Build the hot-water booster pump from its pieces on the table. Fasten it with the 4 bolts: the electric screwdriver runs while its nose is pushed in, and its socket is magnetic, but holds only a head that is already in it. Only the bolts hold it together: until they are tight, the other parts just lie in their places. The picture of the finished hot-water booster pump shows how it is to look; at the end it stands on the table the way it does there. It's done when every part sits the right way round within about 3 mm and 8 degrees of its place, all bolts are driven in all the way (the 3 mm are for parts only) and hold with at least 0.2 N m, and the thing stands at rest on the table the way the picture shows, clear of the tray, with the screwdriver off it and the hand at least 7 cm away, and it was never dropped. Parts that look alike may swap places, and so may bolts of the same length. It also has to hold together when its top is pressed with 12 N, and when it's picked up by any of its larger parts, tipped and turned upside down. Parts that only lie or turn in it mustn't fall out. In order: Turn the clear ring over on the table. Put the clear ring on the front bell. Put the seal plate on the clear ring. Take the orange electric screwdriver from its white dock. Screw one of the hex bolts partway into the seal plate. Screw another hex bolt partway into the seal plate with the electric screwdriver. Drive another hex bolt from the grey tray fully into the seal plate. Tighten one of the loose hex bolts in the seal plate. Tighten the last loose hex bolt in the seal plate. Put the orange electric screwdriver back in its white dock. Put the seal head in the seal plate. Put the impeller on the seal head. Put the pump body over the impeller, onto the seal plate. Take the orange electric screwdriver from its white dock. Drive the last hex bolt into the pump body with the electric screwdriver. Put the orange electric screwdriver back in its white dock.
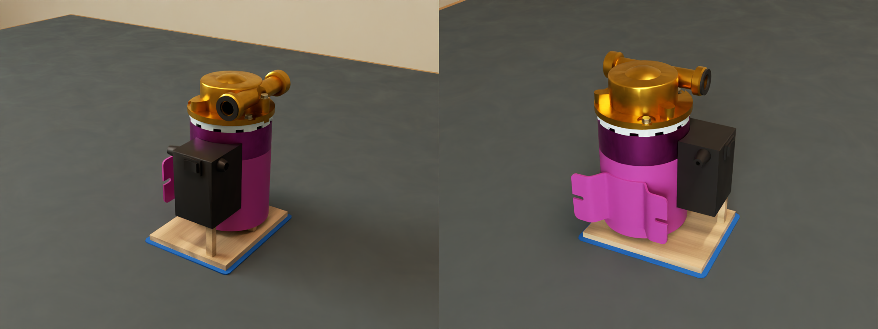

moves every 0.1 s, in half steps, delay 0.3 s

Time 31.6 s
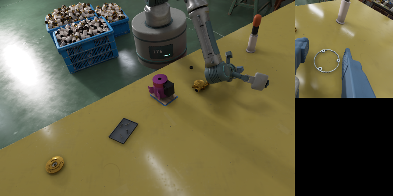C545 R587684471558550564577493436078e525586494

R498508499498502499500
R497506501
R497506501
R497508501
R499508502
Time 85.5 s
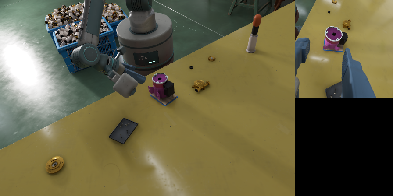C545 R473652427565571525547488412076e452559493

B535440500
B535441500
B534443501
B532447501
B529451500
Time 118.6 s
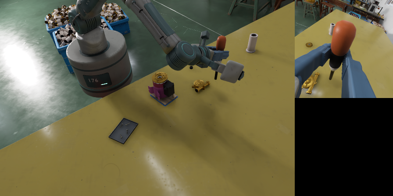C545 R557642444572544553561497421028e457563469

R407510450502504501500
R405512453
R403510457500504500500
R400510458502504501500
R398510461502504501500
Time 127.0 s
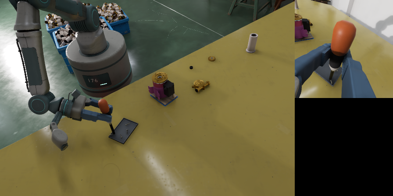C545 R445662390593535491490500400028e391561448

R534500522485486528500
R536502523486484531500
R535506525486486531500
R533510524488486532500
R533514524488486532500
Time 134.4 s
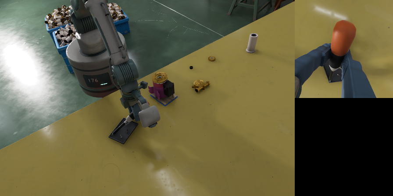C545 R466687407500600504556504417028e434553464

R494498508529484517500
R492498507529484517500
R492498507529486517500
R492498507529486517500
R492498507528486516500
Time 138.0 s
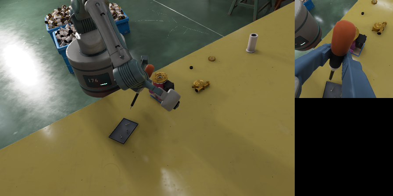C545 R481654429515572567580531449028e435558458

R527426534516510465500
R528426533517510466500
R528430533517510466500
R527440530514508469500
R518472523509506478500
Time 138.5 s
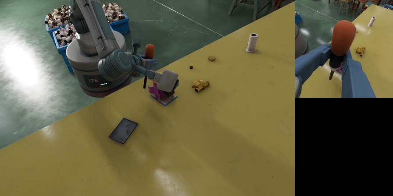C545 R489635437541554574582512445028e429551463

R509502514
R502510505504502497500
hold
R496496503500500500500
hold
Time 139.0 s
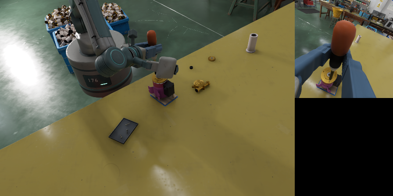C545 R495626444556535575580500440028e427548466

hold
hold
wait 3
R497502501
R499512502
R499518502
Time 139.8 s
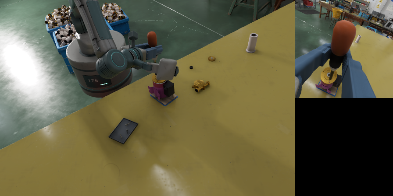C545 R495626444556535575580500440028e427548466

R499518502
R496512503
R496504503
hold
hold
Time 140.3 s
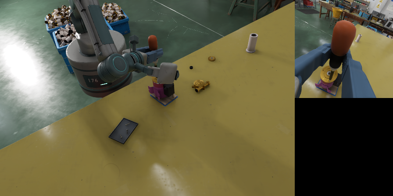C545 R495631444556534575580500440028e428550464

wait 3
R497498501
hold
R499500502
R499500502
hold
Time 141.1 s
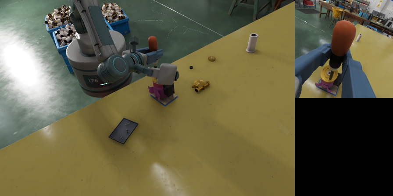C545 R495631444556535575580500440028e428550463

R497498501
R496498503
R498500504
hold
R497496501
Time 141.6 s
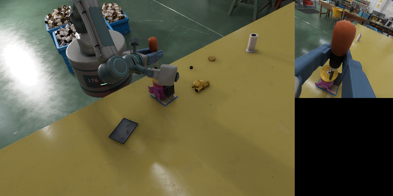C545 R495632443556535575580500440028e429551463

R499496502
hold
hold
R496496503
hold
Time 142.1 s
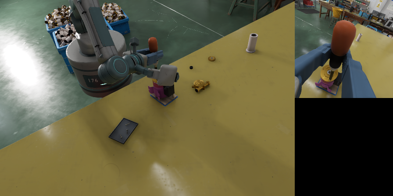C545 R495632443556535575580500440028e429551463

hold
hold
R496498503
hold
hold
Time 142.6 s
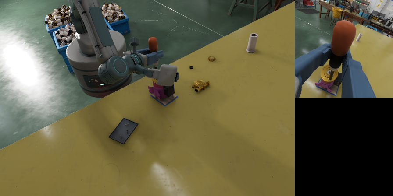C545 R495632444556535575580500440028e429551463

R497498501
hold
R497498501
R496498503
R498498504
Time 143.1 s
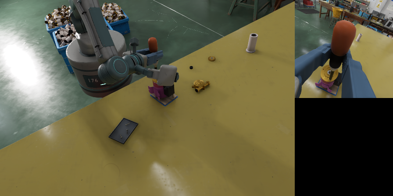C545 R495633444556535575580500440028e429551463

R499498502
hold
R499498502
hold
hold
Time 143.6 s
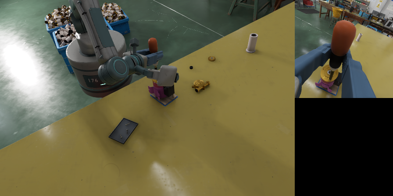C545 R495633444556535575580500440028e429551463

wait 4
R497494501
hold
R496494503
R496498503
R498500504
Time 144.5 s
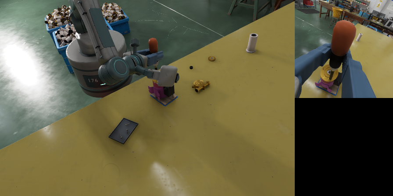C545 R495633444556535575580500440028e429551463

R498500504
hold
R497498501
R497500501
R497500501
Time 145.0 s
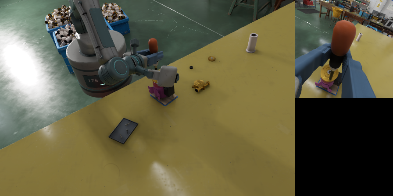C545 R495634444556535575580500440028e429551463

R497500501
hold
R498500504
R498500504
hold
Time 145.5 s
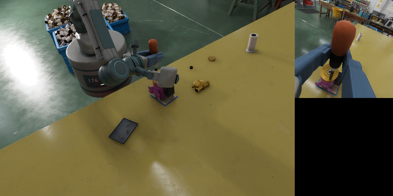C545 R495634444556534575580500440028e429552462

R497500501
hold
R497496501
hold
hold
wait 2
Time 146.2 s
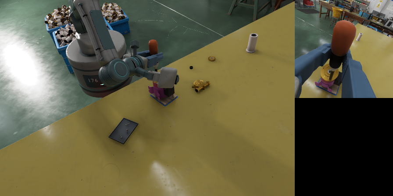C545 R495635444556534575580500440028e429552462

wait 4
R498498504
R496502503
R497504501
R497506501
hold
hold
R499504502
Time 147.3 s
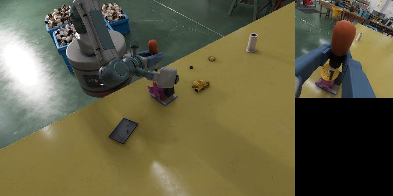C545 R495635444556534575580500440028e429552462

hold
hold
hold
R496504503
hold
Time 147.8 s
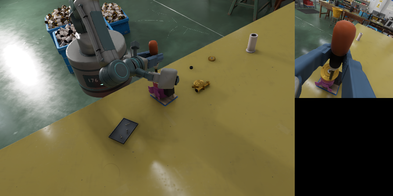C545 R495636444556534575580500440028e429553461

hold
hold
R497504501
hold
hold
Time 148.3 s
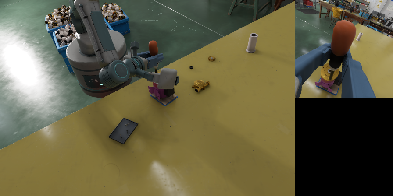C545 R495636444556534575580500440028e429553461

hold
R497504501
hold
hold
hold
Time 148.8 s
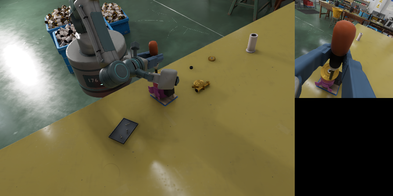C545 R495636444556534575580500440028e429553461

hold
hold
hold
hold
R496498503
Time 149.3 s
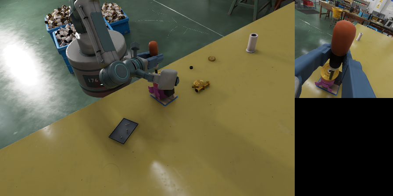C545 R495636444556534575580500440028e429553461

R496490503
R496484503
R497482501
R497482501
hold
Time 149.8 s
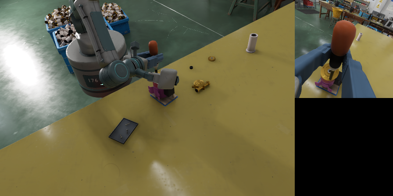C545 R495636444556534575580500440028e429553461

hold
hold
hold
hold
hold
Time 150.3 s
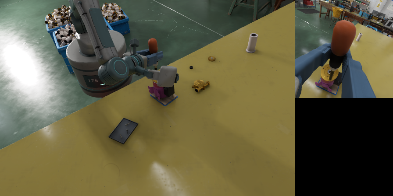C545 R495633444556535575580500440028e429551463

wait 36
R496490500
R492476494500502500500
R481478477500508500500
R465502455500516500500
R454526436500522500500
R451538430500526500500
R450540431500526500500
R452538432498526499500
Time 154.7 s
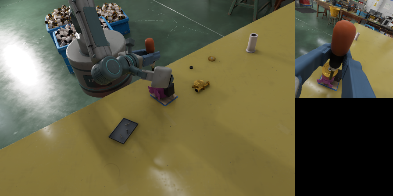C545 R491632438561535571576500435028e425551462

R450538431497526501500
R448540431499526502500
R448540431500526500500
R451540430500526500500
R454538436499524502500
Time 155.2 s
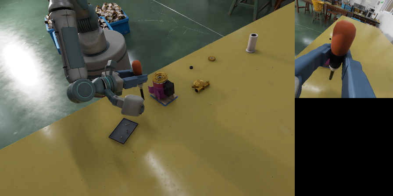C545 R478643419576535555559499419028e415557453

R460536446499520502500
R473530461499516502500
R486526479500510500500
R494518495
R499508502
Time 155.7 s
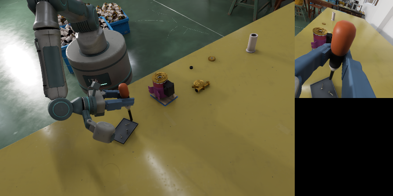C545 R466654401586535537540500408028e406565445

hold
R501496503499500502500
hold
hold
hold
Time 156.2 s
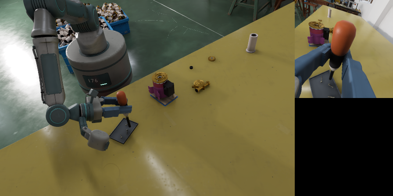C545 R464659398588535533536500407028e404568443

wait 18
R496498500
R492500498501502498500
R490500497
R491500500
R491498500
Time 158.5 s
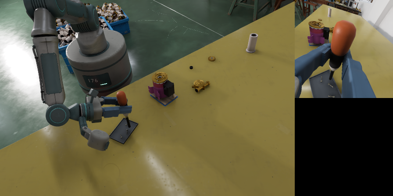C545 R463659397588535533536500407028e404568443

R489500499
R490500497
R492500498501500498500
R493502501
R495504502
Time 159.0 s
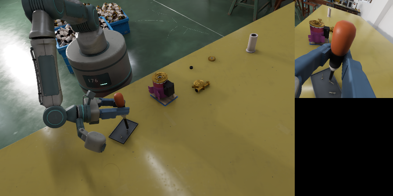C545 R461660396588534533535500406028e403569442

R499504502
hold
R499500502
R499500502
R499500502
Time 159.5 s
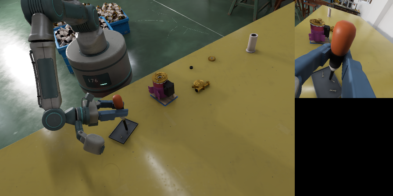C545 R460661396588534533535500406028e402571441

R501500503
hold
R499496502
hold
hold
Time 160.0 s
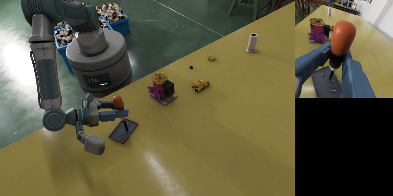C545 R460662396588534533535500406028e402572440

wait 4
R498498499
R496498491500502500500
R493500483
R492500480500504500500
R490498479
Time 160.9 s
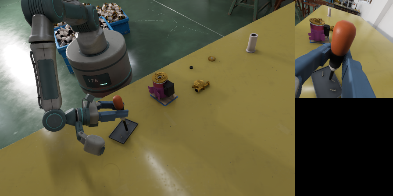C545 R460662396588534533535500406028e402572440

R490498479497504501500
R491498478
R493498478500504500500
R496496482500502500500
R498494490
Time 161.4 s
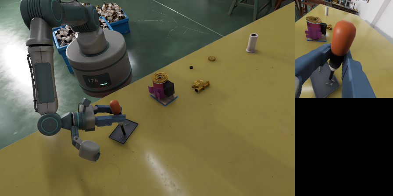C545 R458662390589534530532500405028e400574439

R501492503496500500500
R501490516487500500500
R499490529475500501500
R500494540469498500500
R499498546464498500500
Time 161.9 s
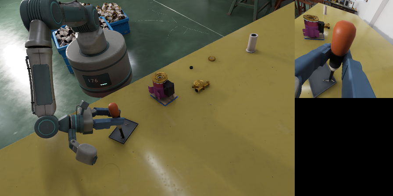C545 R457662387590534529531498405028e400576438

R499502546463498501500
R500504545463498501500
R500508543463498501500
R500512543464498500500
R499514542464498500500
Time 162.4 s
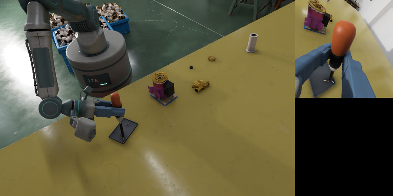C545 R457662397589542517532468411028e399563446

R500518540463498501500
R500522538463498501500
R501524537463498501500
R499526533465498502500
R498528530465498502500
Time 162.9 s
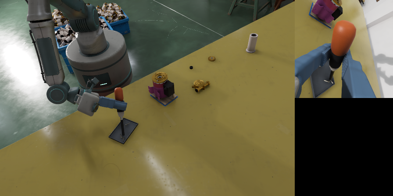C545 R457667408589545502533439428028e400555453

R499526524470500502500
R500520518477500502500
R501508512
hold
R499496502
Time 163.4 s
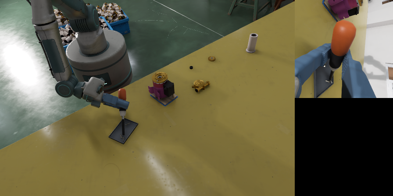C545 R457675415588545488534420450028e400555453

R499496502498500499500
hold
R499496502
hold
R500498500
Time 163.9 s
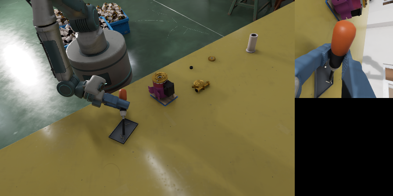C545 R457675416589545487534419453028e400556452

hold
R499500502
R499500502
R499500502
R499500502
R499500502
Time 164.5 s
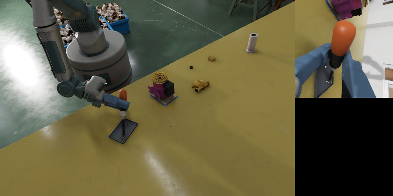C545 R457676416589545487534418453028e400556452

R499496502
hold
hold
hold
hold
